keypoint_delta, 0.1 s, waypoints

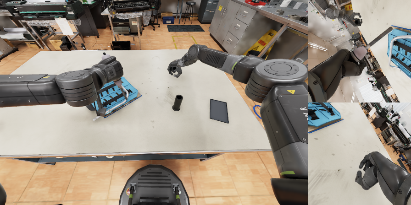R 129 443 561, 0 100 1, -68 -1 74, 1, tips 17 35 106, 19 59 108, 6 43 74, -10 41 66, -21 39 59. L -195 267 382, -52 34 78, -84 -8 -53, 0, tips 35 -63 103, 19 -36 70, 5 -34 70, -9 -31 65, -21 -29 63. Base. Camera 1273, 0 80 61, 100 0 0

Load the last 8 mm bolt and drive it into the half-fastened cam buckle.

R501506506503499495497499502t500501500i500499500m501501499r500500500l500500500 L499499496499502498499502498t499498499i502491485m500488489r499487489l499489484 B500499500
